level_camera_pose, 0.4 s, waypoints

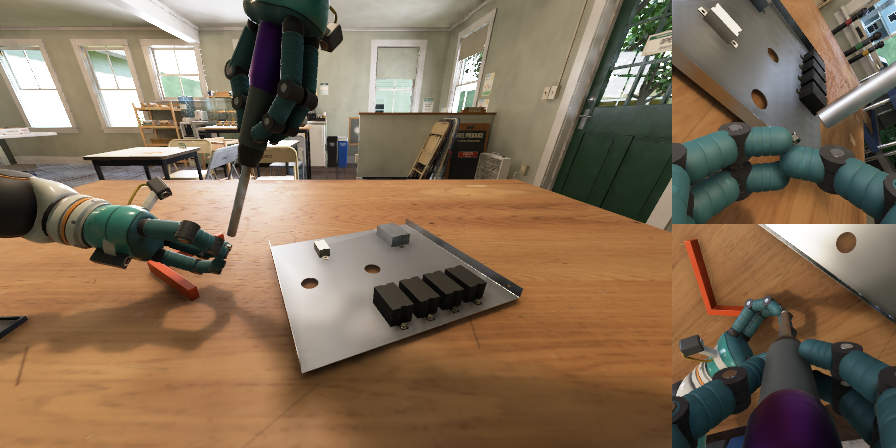R -86 7 284, -35 93 -5, 79 27 -56, 19, tips 0 -18 145, 12 17 146, -12 19 147. L -141 167 271, 94 34 8, 32 -74 -59, 0, tips 0 6 129, 12 -4 130, -12 -4 130. Base. Head 0 24. Camera 238, 0 41 91, 100 0 0
R479502321465593495579527444019t500500500i500500500m500500500 L465542318594534508532426441000t500500500i500500500m500500500 B500500500 E500500

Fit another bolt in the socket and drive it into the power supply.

R479501321465593495579527444005t500530485i500477490m500472487 L465542318594534509532426441000t500498499i500501499m500501499
